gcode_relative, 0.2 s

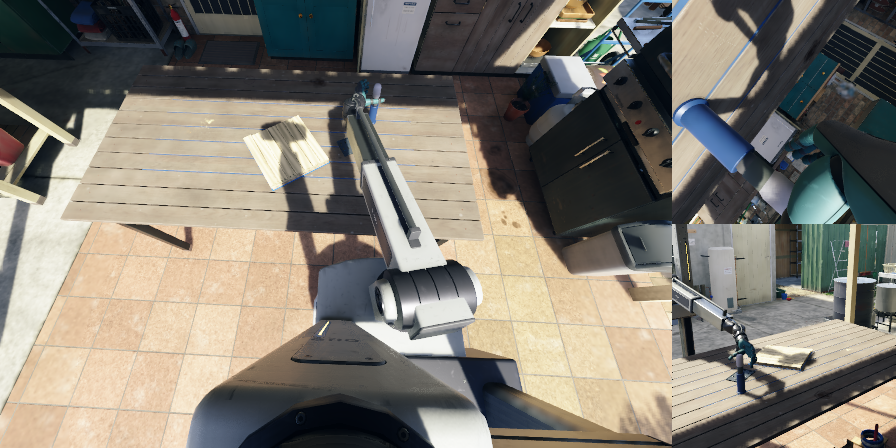R 922 32 155, 51 -83 -21, 81 55 -21, 93, tips 15 -10 122, 22 104 119, 4 105 123, -13 106 120, -28 101 98. Base. Camera 10 173 884, 36 1 -93, 3 -100 0

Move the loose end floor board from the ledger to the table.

G91 G1 X-8.4 Y14.6 Z-0.7
